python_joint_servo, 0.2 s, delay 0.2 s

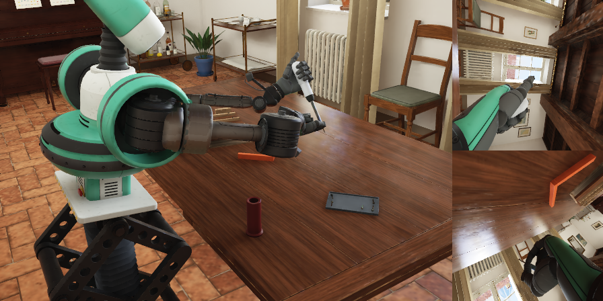R joints 84 18 -96 72 11 -33 -36, 731 6 154, 98 -18 -6, 12 82 -56, 0, tips 18 41 106, 19 53 107, 7 46 62, -10 43 56, -22 42 51. L joints 69 26 -70 67 93 42 94, 732 95 363, 36 -57 74, -90 -41 12, 0, tips 68 -94 79, 22 -35 77, 5 -29 67, -11 -27 63, -27 -32 68. Torso joints 232. Base. Camera -230 -1033 706, 44 79 -41, 86 -50 -4
right.servo_j([1.471, 0.315, -1.676, 1.260, 0.194, -0.584, -0.636])
right.gripper.move(0.000)
right.move_thumb(0.018, 0.041, 0.106)
right.move_index(0.019, 0.053, 0.107)
right.move_middle(0.007, 0.046, 0.062)
right.move_ring(-0.010, 0.043, 0.056)
right.move_little(-0.022, 0.042, 0.051)
left.servo_j([1.199, 0.462, -1.219, 1.164, 1.621, 0.732, 1.648])
left.gripper.move(0.000)
left.move_thumb(0.068, -0.094, 0.079)
left.move_index(0.022, -0.035, 0.077)
left.move_middle(0.005, -0.029, 0.067)
left.move_ring(-0.011, -0.027, 0.063)
left.move_little(-0.027, -0.032, 0.068)
torso.move(0.232)
base.move(0.000, 0.000, 0.000)

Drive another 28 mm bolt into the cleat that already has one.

right.servo_j([1.380, 0.242, -1.612, 1.217, -0.069, -0.756, -0.480])
right.move_thumb(0.018, 0.055, 0.097)
right.move_index(0.023, 0.037, 0.095)
right.move_ring(-0.011, 0.043, 0.056)
right.move_little(-0.021, 0.042, 0.051)
left.servo_j([1.133, 0.431, -1.095, 1.256, 1.910, 0.721, 1.246])
left.move_thumb(0.064, -0.095, 0.080)
left.move_index(0.022, -0.036, 0.072)
left.move_middle(0.005, -0.031, 0.060)
left.move_ring(-0.011, -0.029, 0.058)
left.move_little(-0.027, -0.034, 0.064)
